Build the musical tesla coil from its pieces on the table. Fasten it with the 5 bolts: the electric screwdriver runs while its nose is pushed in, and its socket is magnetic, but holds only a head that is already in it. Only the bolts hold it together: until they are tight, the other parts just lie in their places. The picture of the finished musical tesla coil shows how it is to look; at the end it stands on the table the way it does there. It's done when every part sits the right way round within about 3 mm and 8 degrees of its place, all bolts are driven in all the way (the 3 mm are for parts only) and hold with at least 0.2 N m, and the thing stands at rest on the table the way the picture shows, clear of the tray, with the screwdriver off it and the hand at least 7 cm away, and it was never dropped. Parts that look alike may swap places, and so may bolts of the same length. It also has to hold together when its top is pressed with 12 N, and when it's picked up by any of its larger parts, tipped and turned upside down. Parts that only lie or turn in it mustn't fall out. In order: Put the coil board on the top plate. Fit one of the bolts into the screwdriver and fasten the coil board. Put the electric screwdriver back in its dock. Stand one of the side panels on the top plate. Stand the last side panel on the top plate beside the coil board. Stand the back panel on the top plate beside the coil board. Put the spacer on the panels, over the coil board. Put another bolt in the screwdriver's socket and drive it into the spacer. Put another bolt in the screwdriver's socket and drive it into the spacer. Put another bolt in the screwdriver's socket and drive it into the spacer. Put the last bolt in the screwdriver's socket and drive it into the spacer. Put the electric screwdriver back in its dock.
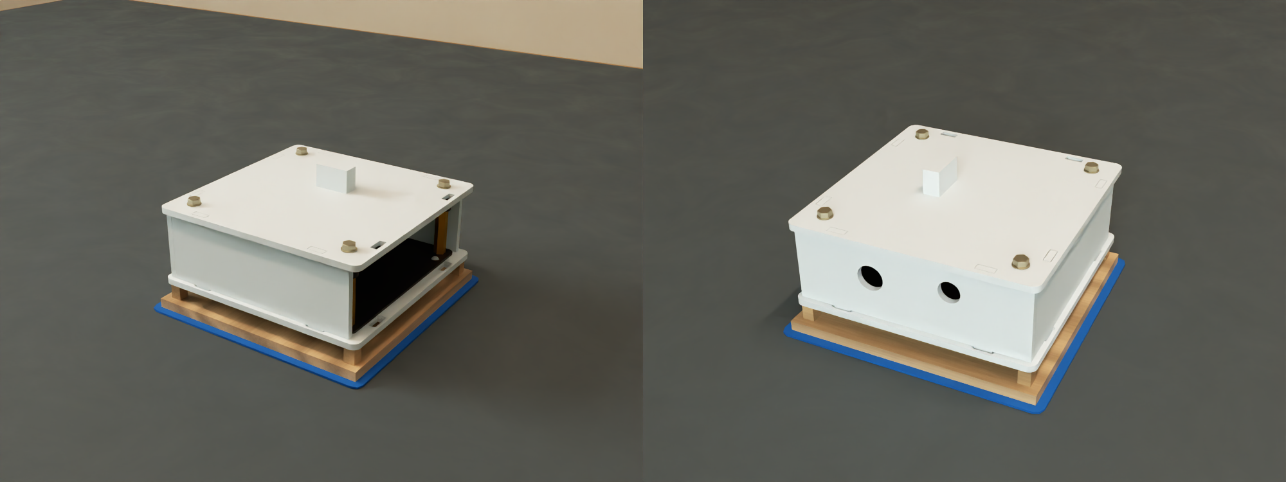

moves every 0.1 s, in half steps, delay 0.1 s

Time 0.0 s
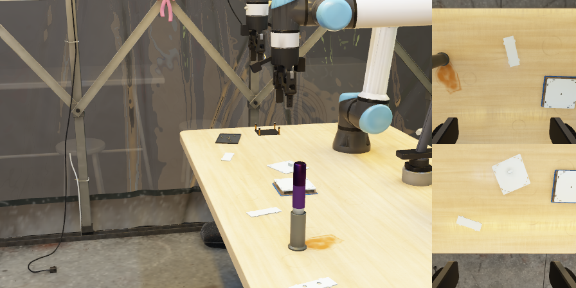C516 R532568756499600500517500401085 L543583643500600500483500599085

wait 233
R501504507 L502506506500502500500
R503510519 L506518516501506502500
R504522539500500500495 L510534531503514503493
R508532559 L516550544504520505500
R511540575500500500496 L524564556504526507500
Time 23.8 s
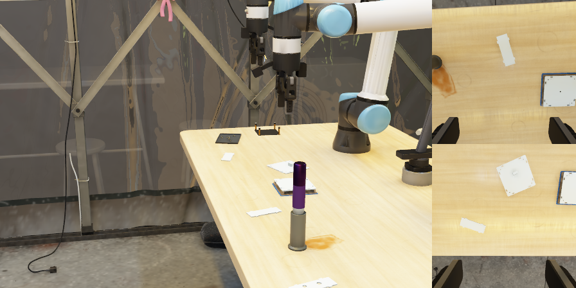C516 R532572762500600500517500401081 L545588648499600501490499600077

R510544583 L528572563505528509500
R512546585501502502495 L527572566505528509494
R514548588 L527574566503530510500
R513548589501500502495 L527574566503530510500
R512548587 L525572566503530510500
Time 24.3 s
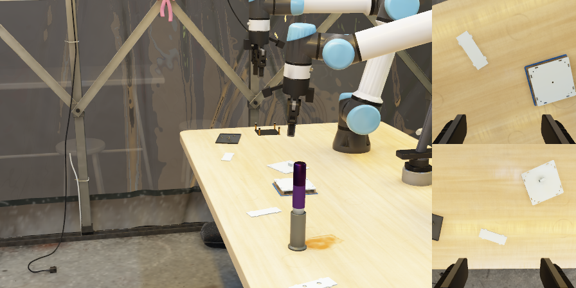C516 R536585785499600500516500401065 L552608665492600506518496598072

R513546586502500499495 L526572567503530510493
R513546589 L527574566503530510500
R513548592503502500495 L527576566503530510500
R512546587 L526574564502528512500
R512544587503500500494 L525570563502528512497
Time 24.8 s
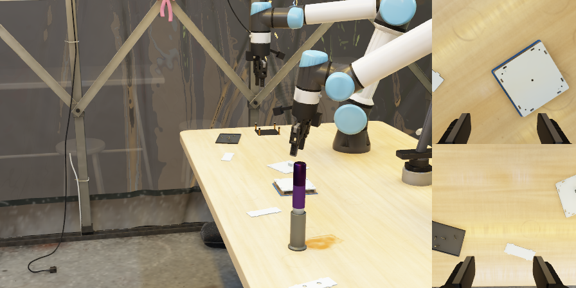C516 R539598809500600500516500401057 L559628683487599511544496589065

R511546590 L525568560503526510500
R510546589501500502495 L520554548502522509500
R512548587 L513536534501516507500
R513548586503502500495 L508520519501508504500
R512548587 L504508507
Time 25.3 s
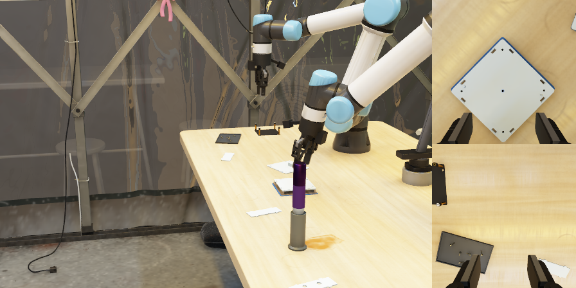C516 R543610834499600499516500401043 L565642696481597514561500579062

R512548587502500499494
R510548589502500499500
R510548589503502500495
R512550587
R513550586503500500495
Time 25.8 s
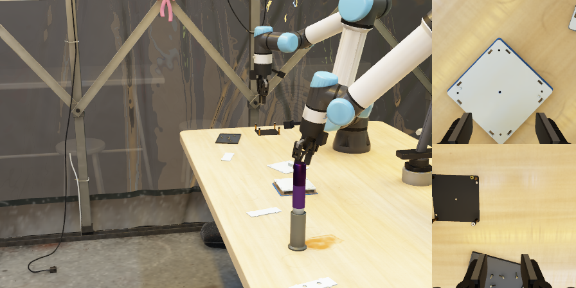C516 R546624857500600500515500401034 L565643696481597515562500579062

R512548587
R510546583503500500494
R511542577
R508534564
R504524544
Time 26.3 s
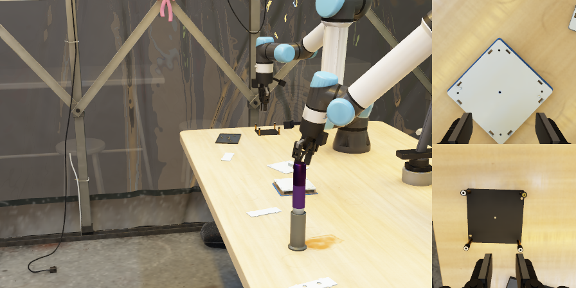C516 R549636880500600500515500401024 L565643696481597515562500579062

R502514527
R499506511
hold
hold
hold
hold
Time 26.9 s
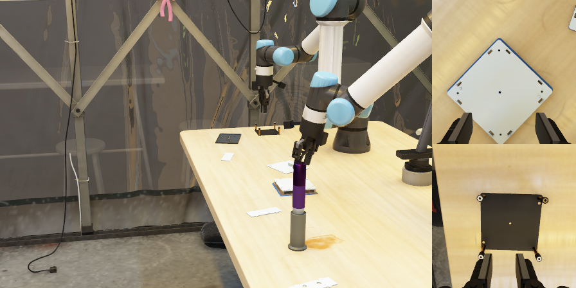C516 R550639884500600501515501401024 L565643696481597515562500579062

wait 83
R498502494500492500500
R495508488500482500500
R493514480500468500500
R489518472500456500500
R487522464500446500500
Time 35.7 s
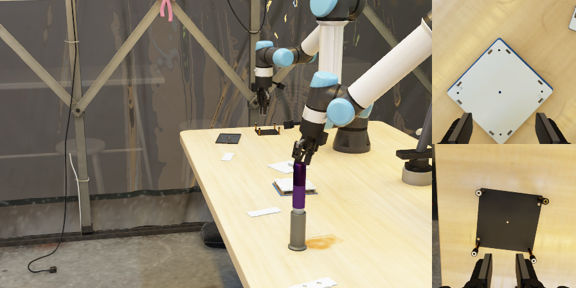C516 R549640882500600501528501404024 L565643696481597515562500579062

R486524462500442500500
R486522465500446500500
R488520468500452500500
R492514475498464501500
R494510484498476501500
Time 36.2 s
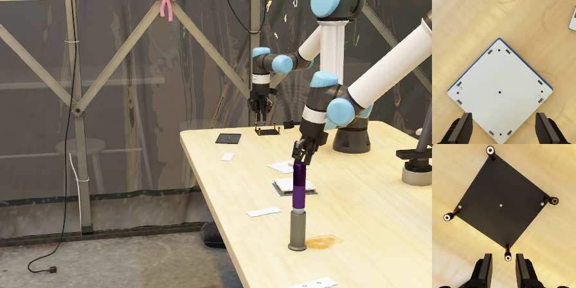C516 R545646872500600501571501430024 L565643696481597515562500579062

R498506494500488500500
R500502497
hold
hold
hold
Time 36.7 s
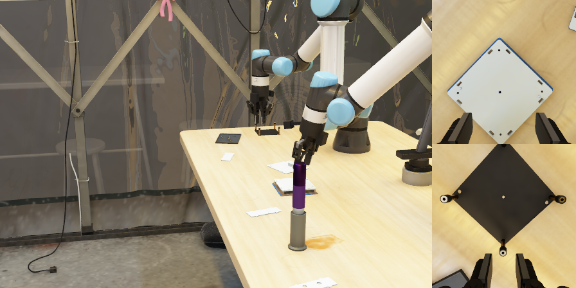C516 R544648870500600501579501439024 L565643696481597515562500579062

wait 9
R500508500
R501520502
R501532502
R498538501
R498536501
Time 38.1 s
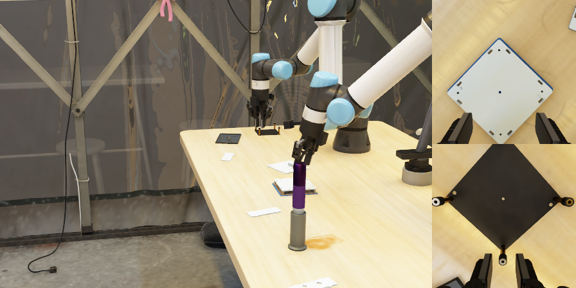C516 R544653870500600501579500439024 L565643696481597515562500579062

R500530500
R500518500
hold
hold
R500498500500500500476
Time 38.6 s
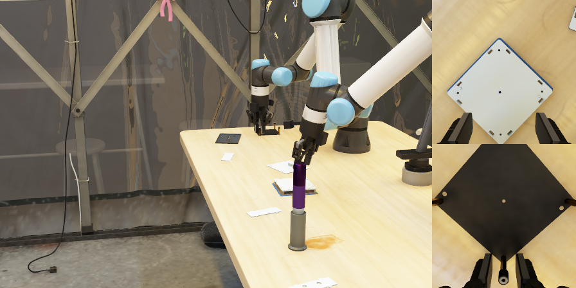C516 R544658870500600501579500438024 L565643696481597515562500579062

hold
hold
hold
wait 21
R500486500 L498494488500496500500
R502468499 L495484475500488497500
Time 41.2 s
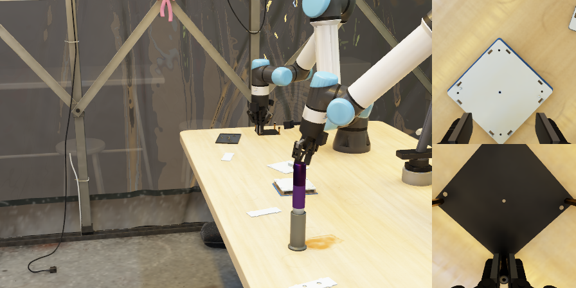C516 R544658870500600501579500438007 L565643696481597515562500579062

R501452483500506500500 L492472454499478496500
R502446459500512500500 L492460436499470496500
R501458431500518500500 L489452423499464496500
R502482407499524498500 L490448417498460494500
R502496398499528498500 L488448415496458495500
